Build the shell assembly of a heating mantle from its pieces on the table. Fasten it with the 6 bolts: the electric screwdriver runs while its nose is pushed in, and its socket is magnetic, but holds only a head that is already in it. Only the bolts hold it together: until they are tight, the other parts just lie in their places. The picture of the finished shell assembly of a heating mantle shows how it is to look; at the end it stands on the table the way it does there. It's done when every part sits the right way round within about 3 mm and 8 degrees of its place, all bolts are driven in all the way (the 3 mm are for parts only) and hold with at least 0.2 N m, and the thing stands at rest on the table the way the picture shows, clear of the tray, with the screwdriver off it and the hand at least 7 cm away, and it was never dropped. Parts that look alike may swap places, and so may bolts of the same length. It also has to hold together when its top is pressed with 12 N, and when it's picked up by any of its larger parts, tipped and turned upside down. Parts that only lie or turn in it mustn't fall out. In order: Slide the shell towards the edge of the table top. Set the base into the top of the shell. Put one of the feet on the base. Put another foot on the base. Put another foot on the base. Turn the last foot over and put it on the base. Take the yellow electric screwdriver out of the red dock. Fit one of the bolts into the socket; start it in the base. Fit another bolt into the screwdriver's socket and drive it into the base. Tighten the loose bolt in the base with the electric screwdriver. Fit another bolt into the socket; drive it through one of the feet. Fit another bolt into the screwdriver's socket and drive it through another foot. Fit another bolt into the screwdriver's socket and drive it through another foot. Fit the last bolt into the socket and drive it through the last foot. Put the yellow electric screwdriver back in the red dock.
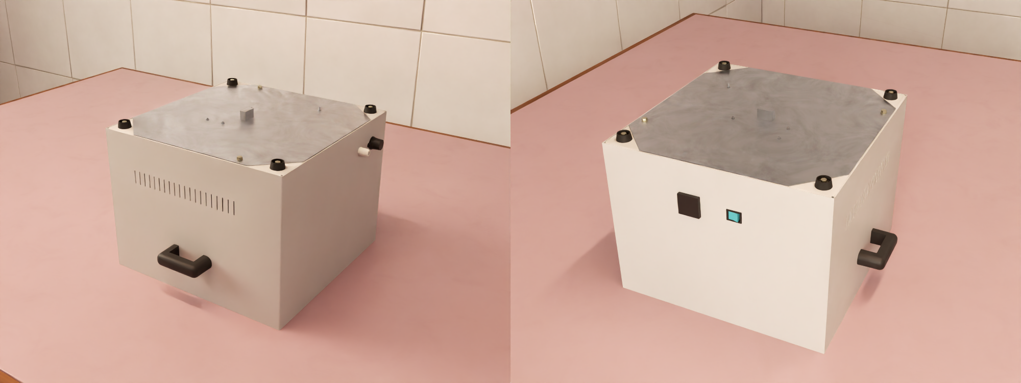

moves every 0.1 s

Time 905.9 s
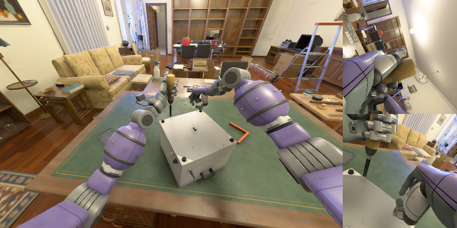C537 R528579369479598502445486582002t518535607i518559608m507543574r490540566e577560284 L511547366591464519521500402000t566404579i521469578m505473563r489473554e440597275 E507538

L500504500
hold
hold
hold
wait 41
L501501500
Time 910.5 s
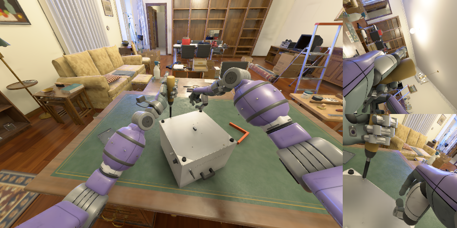C537 R528579369479598502445486582002t518535607i518559608m507543574r490540566e577560284 L511548366591464519521500402000t566404579i521469578m505473563r489473554e439597275 E507538

hold
L500502499
hold
L500501500
L501500500
